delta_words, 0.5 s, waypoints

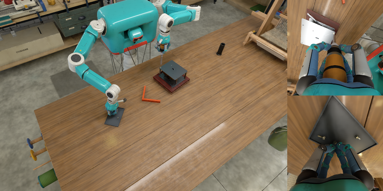R -215 1069 681, -17 98 -8, -33 -14 -93, 0, tips 0 -4 122, 5 0 123, 0 5 123, -6 0 124. L 130 805 1025, -2 100 3, -95 -1 -32, 28, tips 0 20 122, 22 0 122, 0 -21 122, -19 0 121. Base. Camera 1845, 0 79 62, 100 0 0

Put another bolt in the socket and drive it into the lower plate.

R right 24 up 35 away 14 tipaway 3 ccw 1 tipright 4 open 1t500523482i467500471m500467470r534500469 L up 1 near 15 tipnear 2 ccw 5 tipleft 4 close 15t502481489i468496479m509531480r518495490 B500500500
